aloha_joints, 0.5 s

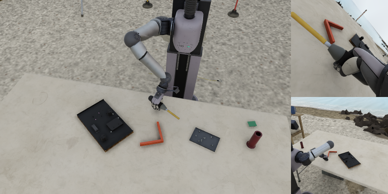R joints 107 29 39 118 42 64 -38, 464 -97 24, 6 11 -99, 86 -51 -1, 0, tips 12 33 101, 17 38 104, 4 35 101, -11 38 102. Torso joints 742. Base. Camera 1312 24 1125, -64 -15 -76, -22 98 -1
[1.862, 0.507, 0.674, 2.066, 0.734, 1.121, -0.659, 0.00, 0.012, 0.033, 0.101, 0.017, 0.038, 0.104, 0.004, 0.035, 0.101, -0.011, 0.038, 0.102, 0.742, 0.000, 0.000, 0.000]

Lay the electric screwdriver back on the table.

[1.826, 0.494, 0.666, 2.043, 0.704, 1.115, -0.637, 0.00, 0.014, 0.050, 0.095, 0.014, 0.013, 0.086, 0.004, 0.032, 0.099, -0.011, 0.038, 0.102, 0.743, 0.000, 0.000, 0.000]
